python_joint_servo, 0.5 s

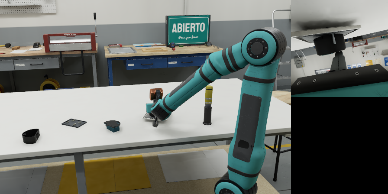R joints -39 -9 141 -115 44 136, 578 244 81, 96 -2 -27, 2 100 0, 0. Camera -814 509 607, 94 -15 -32, -16 -99 -2
arm.servo_j([-0.688, -0.157, 2.459, -2.001, 0.773, 2.366])
arm.gripper.move(0.000)

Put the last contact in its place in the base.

arm.servo_j([-0.686, -0.151, 2.461, -2.010, 0.775, 2.376])
